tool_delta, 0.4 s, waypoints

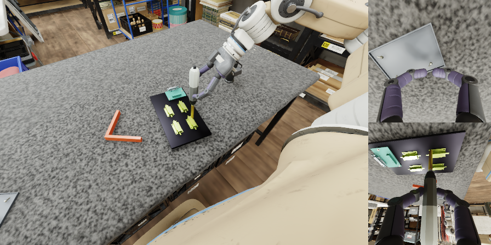R 33 329 382, -62 77 -15, 25 1 -97, 20, tips 0 -18 145, 0 19 145. L -555 462 -2, -1 100 1, -28 0 -96, 9, tips 0 13 130, 0 -12 130. Base. Head -37 52. Camera 487, 0 79 61, 100 0 0

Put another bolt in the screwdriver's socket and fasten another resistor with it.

R503501503499499500485t500533482i500454470 L500500500t500500500i500500500 B500500500
